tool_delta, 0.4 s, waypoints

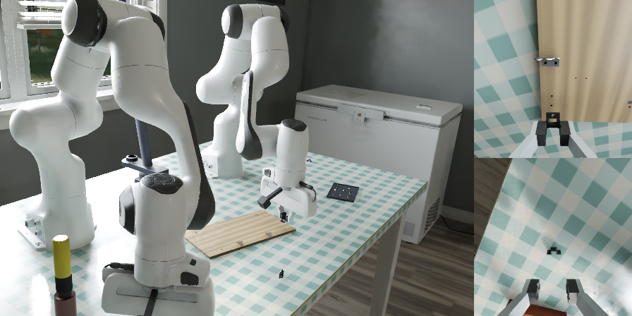R -114 569 703, -1 99 -11, -100 0 9, 31. L 176 586 1251, 0 100 0, -62 0 79, 15. Camera 635, 2 31 95, 100 -5 0

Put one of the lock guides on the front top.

R504502510500501501500 L507498509500500502495
